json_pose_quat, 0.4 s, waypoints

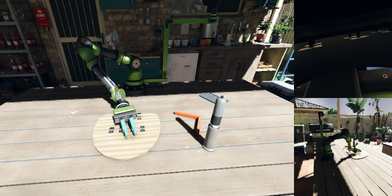R 478 -15 37, 88 28 -37, -30 95 0, 26. Camera 906 29 422, -88 5 -47, 7 100 -2
{"arm": {"position": [0.478, -0.015, 0.037], "rotation": [0.554, -0.128, 0.818, 0.085], "gripper": 0.026}}

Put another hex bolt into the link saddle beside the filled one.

{"arm": {"position": [0.477, -0.015, 0.034], "rotation": [0.553, -0.128, 0.819, 0.085]}}
